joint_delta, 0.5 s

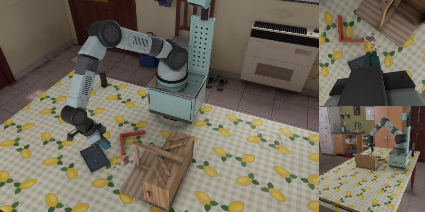R joints 34 54 23 89 -9 61 -146, 450 -143 907, -29 28 -91, 70 72 0, 6. Camera 1009 379 1735, -69 -33 -64, -42 91 -2

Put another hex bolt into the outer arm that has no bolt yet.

R387350489627475372642494
